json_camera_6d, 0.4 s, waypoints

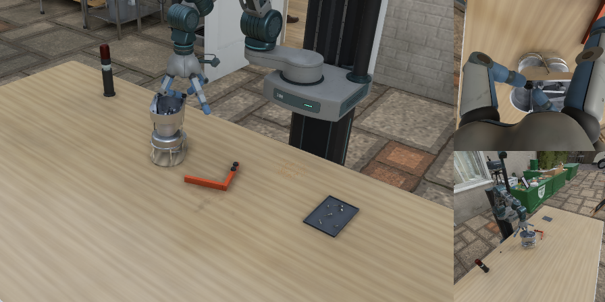R -133 -161 1558, -3 84 54, -80 30 -52, 22, tips 0 -20 127, 124 0 138, 0 20 128, -123 0 138. Base. Camera 888, 3 -84 -54
{"arm": {"position": [-0.133, -0.161, 1.558], "rotation": [0.599, 0.449, -0.663, -0.800, 0.305, -0.516], "gripper": 0.022, "thumb": [0.000, -0.020, 0.127], "index": [0.124, 0.000, 0.138], "middle": [0.000, 0.020, 0.128], "ring": [-0.123, 0.000, 0.138]}, "base": [0.000, 0.000, 0.000]}

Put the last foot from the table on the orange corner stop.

{"arm": {"position": [-0.133, -0.177, 1.552], "rotation": [0.599, 0.449, -0.663, -0.800, 0.305, -0.516], "gripper": 0.023, "thumb": [0.000, -0.021, 0.128], "index": [0.124, 0.000, 0.138], "middle": [0.000, 0.021, 0.128], "ring": [-0.124, 0.000, 0.138]}, "base": [0.000, 0.000, 0.000]}
